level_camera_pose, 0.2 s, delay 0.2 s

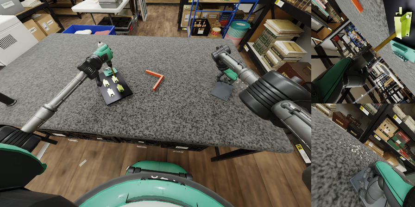R 410 492 481, 0 100 2, 98 0 -18, 2, tips 18 35 106, 18 60 108, 6 43 74, -10 40 66, -22 39 59. L -311 334 585, -56 7 82, -83 -11 -55, 0, tips 34 -64 103, 20 -40 66, 5 -38 66, -10 -35 61, -22 -33 58. Base. Camera 509, -1 83 55, 100 1 0
R603623370500600502598500482002t500500500i500500500m500500500r500500500l500500500 L422583396444507582417489445000t500500500i500500500m500500500r500500500l500500500 B500500500

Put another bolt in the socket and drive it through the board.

R602627372502599514598501482002 L422585396444506582418489444000t500499499i501492492m500493493r499493493l500493489
